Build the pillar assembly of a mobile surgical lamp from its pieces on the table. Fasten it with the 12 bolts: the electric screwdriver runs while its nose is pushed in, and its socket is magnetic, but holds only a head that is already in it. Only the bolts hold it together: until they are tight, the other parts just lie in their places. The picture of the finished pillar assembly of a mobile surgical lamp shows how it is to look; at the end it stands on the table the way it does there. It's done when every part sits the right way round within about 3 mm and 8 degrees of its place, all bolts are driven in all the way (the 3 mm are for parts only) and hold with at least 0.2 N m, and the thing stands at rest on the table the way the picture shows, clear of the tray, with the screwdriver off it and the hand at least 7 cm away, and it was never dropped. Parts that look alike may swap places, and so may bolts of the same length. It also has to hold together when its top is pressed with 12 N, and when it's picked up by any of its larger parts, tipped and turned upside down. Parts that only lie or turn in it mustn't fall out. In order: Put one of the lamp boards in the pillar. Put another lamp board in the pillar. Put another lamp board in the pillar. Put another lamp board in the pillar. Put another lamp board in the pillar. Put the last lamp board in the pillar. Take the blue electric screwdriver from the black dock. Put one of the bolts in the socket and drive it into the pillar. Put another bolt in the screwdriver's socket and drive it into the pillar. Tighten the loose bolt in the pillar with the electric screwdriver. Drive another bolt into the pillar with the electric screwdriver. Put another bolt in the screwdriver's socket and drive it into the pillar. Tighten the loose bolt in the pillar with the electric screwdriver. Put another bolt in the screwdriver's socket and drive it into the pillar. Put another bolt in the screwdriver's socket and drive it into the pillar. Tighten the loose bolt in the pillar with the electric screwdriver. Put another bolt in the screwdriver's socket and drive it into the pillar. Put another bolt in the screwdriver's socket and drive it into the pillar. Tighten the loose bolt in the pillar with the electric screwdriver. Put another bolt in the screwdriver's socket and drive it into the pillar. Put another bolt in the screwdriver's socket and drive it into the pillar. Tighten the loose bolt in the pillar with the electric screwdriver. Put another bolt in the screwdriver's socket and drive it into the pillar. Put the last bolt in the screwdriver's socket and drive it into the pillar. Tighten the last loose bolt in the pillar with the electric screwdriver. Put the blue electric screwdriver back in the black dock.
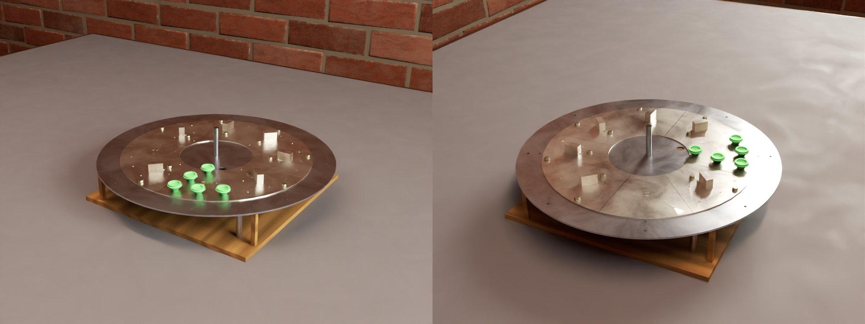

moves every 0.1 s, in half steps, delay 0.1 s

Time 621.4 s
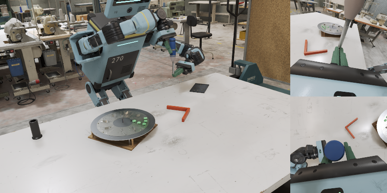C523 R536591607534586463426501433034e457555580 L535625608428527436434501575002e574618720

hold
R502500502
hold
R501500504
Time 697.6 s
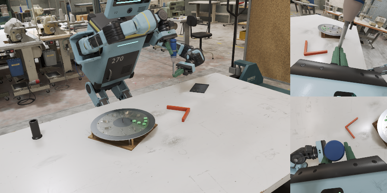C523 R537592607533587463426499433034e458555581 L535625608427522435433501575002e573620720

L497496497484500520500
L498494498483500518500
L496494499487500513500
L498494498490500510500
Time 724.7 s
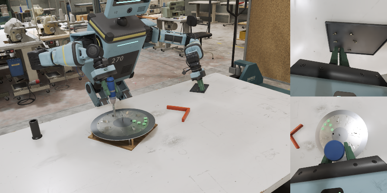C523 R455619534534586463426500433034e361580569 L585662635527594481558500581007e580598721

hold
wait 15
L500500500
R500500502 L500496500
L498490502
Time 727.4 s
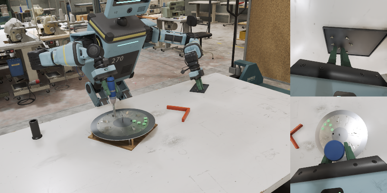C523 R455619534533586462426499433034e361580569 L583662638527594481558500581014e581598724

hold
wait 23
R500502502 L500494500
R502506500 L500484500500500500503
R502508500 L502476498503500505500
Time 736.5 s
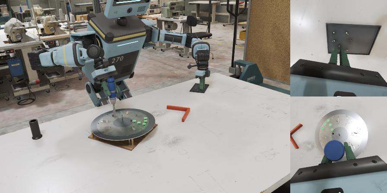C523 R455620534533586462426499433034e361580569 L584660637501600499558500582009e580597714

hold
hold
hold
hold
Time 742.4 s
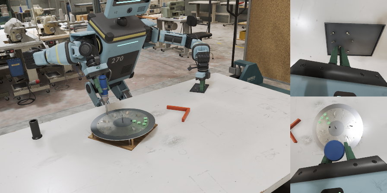C523 R445618540533586463426500433034e351581576 L584663636501600499559500581009e580598713

hold
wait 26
L500500500500500500503
R500500502 L500500500500500500503
R498502502 L500500500500500500495
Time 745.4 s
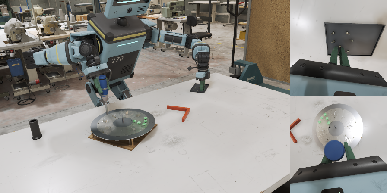C523 R445618540533586463426500433034e351581576 L584663636501600500559500581012e580598713

R498504502
R500502500
R502502500
R502502502 L498500500
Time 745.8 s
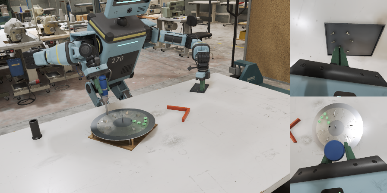C523 R445619541533586462426500433034e351581576 L584663636501600500559500581003e580598713

L498500502
R501502504 L498500502
R498502502 L497500503
R496502501 L497500503
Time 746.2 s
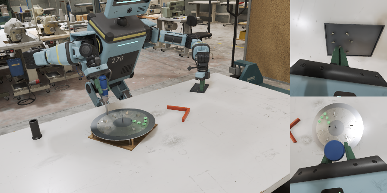C523 R445619541533586462426499433034e351581576 L584663637501600500559500581003e580598714

R496502499 L498500502
R498502498 L498500502
R501498496
R503498497 L498500500500500500495
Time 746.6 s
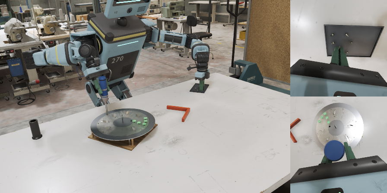C523 R444619541534586463426500433034e351581577 L584663637501600500559500581003e580598714

R502498500
R500498502
R498498502
hold
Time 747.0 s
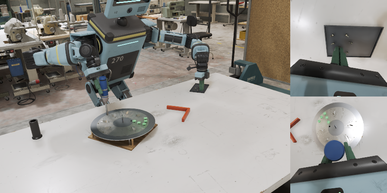C523 R445619541533587463426500433034e351581576 L583663637501600500559500581002e580598714

hold
R500498502
hold
hold
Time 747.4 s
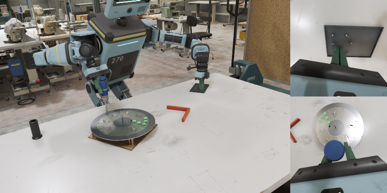C523 R445619541533586462426500433034e351581576 L583663637501600500559500581002e580598714

hold
hold
hold
hold
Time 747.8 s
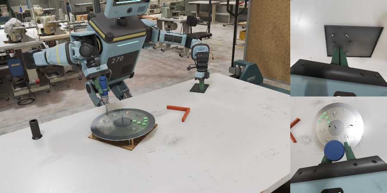C523 R445619541533586462426500433034e351581576 L583663637501600500559500581002e580598714

hold
hold
hold
R500498500502500500500
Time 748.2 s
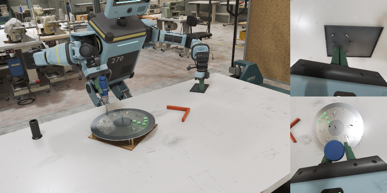C523 R445619541533586462426500433034e351581576 L583663637501600500559500581002e580598714

hold
hold
hold
hold
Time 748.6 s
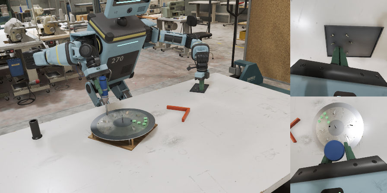C523 R445619541533587463426500433034e351581576 L583663637501600500559500581002e580598714

hold
hold
hold
hold
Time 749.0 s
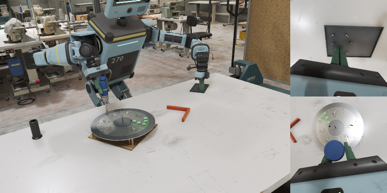C523 R445619541533587463426500433034e351581576 L583663637501600500559500581002e580598714

hold
hold
hold
hold
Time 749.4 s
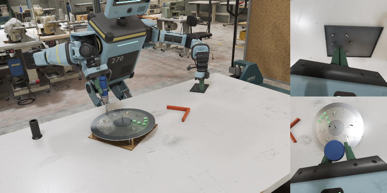C523 R445619541533587463426500433034e351581576 L583663637501600500559500581002e580598714

hold
hold
hold
R500500502
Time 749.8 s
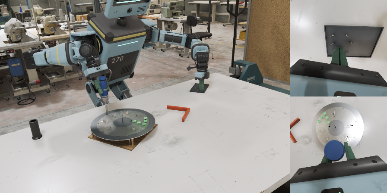C523 R445619541533587463426500433034e351581576 L583663637501600500559500581002e580598714

R500502502
R500506502
R500510502
R500512500
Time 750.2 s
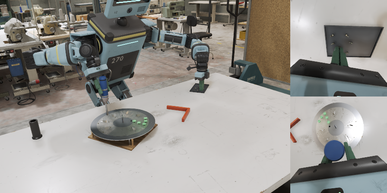C523 R445619541533586462426500433034e351581576 L583663637501600499559500581002e580598714

R500510500
hold
hold
R500510500
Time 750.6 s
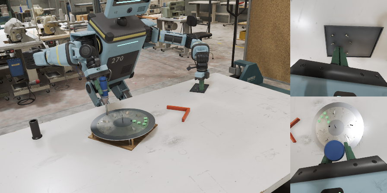C523 R445620541533586462426500433034e351581576 L583663637501600499559500581002e580598714

hold
hold
hold
hold
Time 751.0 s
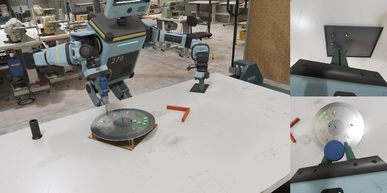C523 R445620541534586462426500433034e351581576 L583663637501600499559500581002e580598714

R500508502
hold
hold
hold
